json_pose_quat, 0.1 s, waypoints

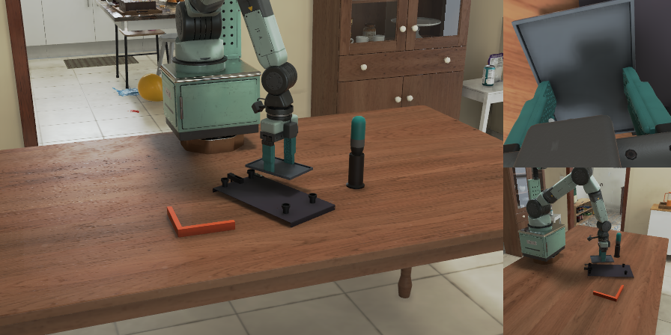R 411 67 70, 0 0 -100, 50 -86 0, 71. Camera 1975 -529 685, -89 30 -35, 32 95 -1
{"arm": {"position": [0.411, 0.067, 0.070], "rotation": [0.002, -0.966, -0.260, 0.000], "gripper": 0.071}}

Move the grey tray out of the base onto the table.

{"arm": {"position": [0.337, 0.129, 0.062], "rotation": [0.002, -0.966, -0.260, 0.001], "gripper": 0.084}}
